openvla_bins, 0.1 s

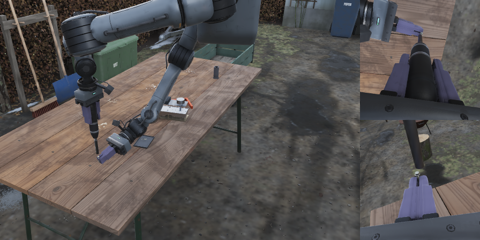R -317 158 1352, -64 59 -49, -75 -32 58, 2. L -329 -7 1256, -1 87 49, -52 41 -75, 33. Base. Camera 975, 0 -88 -48

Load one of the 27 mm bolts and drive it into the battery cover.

128 128 128 128 128 128 11 128 128 128 128 128 128 1 130 111 119
